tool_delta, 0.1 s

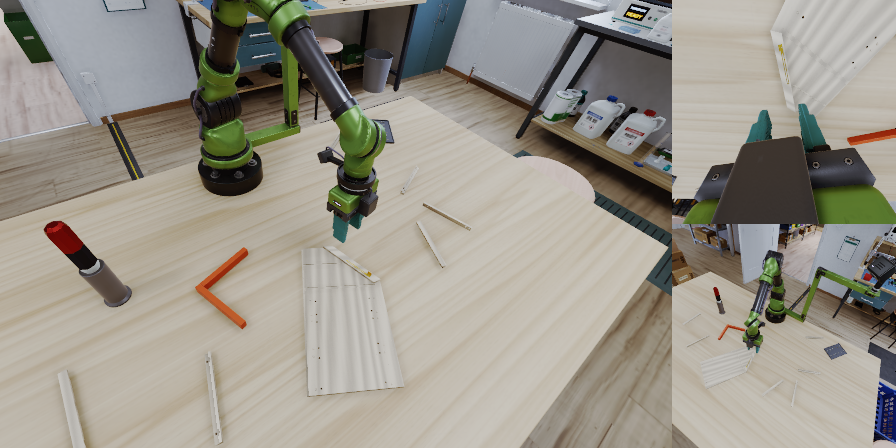R 62 482 422, 0 100 0, -64 0 -77, 41. Camera 584, 6 74 67, 100 -8 0

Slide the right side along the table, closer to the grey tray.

R503503529500501497500
